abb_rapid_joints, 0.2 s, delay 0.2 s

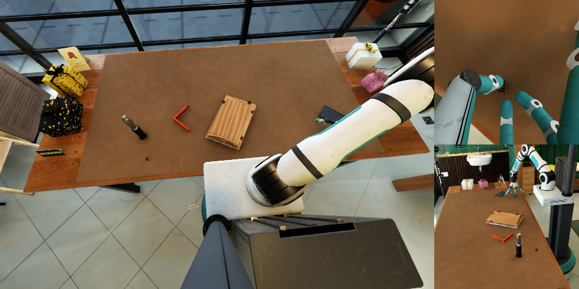R joints 63 46 100 0 34 22, 304 -482 38, 0 1 -100, 8 -100 -1, 26, tips 0 -21 146, 113 -36 129, 12 17 146, -12 17 146, -113 -37 129. Torso joints 675. Base. Camera -2 178 837, 38 -4 -92, -10 -100 0
MoveAbsJ [63.3,45.5,100.1,0.2,34.4,21.7], vmax, fine, tool0;
g_MoveTo 26.0;
Set_thumb [0.0,-21.3,146.3];
Set_index [112.8,-36.5,129.2];
Set_middle [12.0,17.0,146.4];
Set_ring [-12.3,16.8,146.5];
Set_little [-112.8,-36.5,129.2];
Set_torso [675.0];
Set_base [0.0,0.0,0.0];

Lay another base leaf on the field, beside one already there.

MoveAbsJ [63.5,45.8,99.9,0.3,34.4,38.4], vmax, fine, tool0;
g_MoveTo 26.1;
Set_thumb [0.0,-21.4,146.3];
Set_index [113.0,-36.4,129.5];
Set_middle [12.0,17.2,146.4];
Set_ring [-11.9,17.2,146.5];
Set_little [-112.5,-36.4,129.5];
Set_base [0.1,0.0,0.0];
